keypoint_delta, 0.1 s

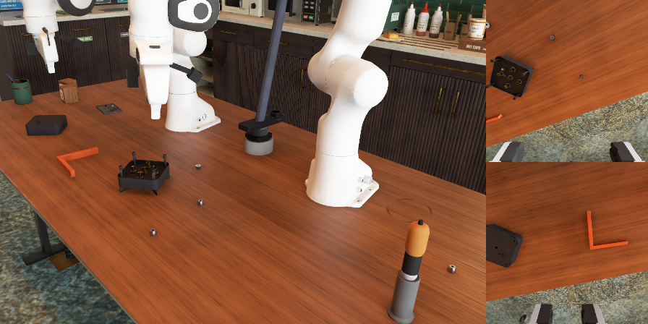R -597 324 1352, 1 100 1, 49 0 -87, 26. L -195 301 920, -6 100 3, 29 4 -96, 80. Camera 1368, 1 43 90, 100 -1 0

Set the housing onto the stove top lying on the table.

R472529530502500502495500498 L519521501480501498509499505
